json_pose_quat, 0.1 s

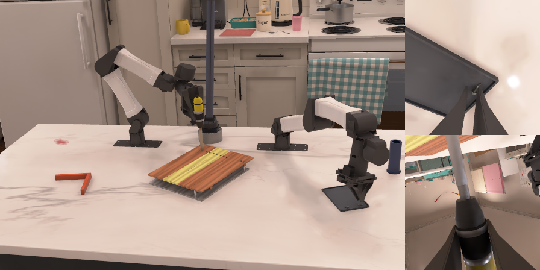R 198 1 932, 84 52 -17, -52 85 2, 32. L 495 569 787, 15 -14 -98, 72 70 1, 11. Camera 2036 417 1634, -90 -20 -38, -19 98 -6
{"right": {"position": [0.198, 0.001, 0.932], "rotation": [0.617, -0.203, 0.738, 0.182], "gripper": 0.032}, "left": {"position": [0.495, 0.569, 0.787], "rotation": [0.099, 0.389, 0.915, -0.036], "gripper": 0.011}}

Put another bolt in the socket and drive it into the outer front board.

{"right": {"position": [0.200, 0.002, 0.932], "rotation": [0.611, -0.204, 0.744, 0.178], "gripper": 0.027}, "left": {"rotation": [0.098, 0.389, 0.915, -0.037]}}
